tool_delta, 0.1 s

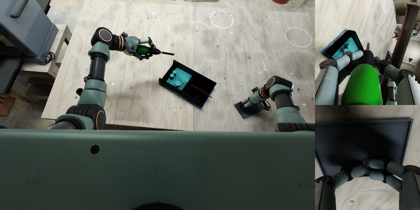R 510 824 327, -6 100 4, -90 -4 -44, 5, tips 0 -12 129, 12 10 130, -12 10 131. L -31 591 511, 77 56 29, 51 -82 23, 20, tips 0 19 144, 12 -16 146, -12 -20 146. Base. Camera 830, 0 93 36, 100 0 0

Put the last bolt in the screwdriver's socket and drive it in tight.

R500500505500500500501t500500500i500500500m500501500 L500501499500500500485t500471485i500522489m500527488 B500500500
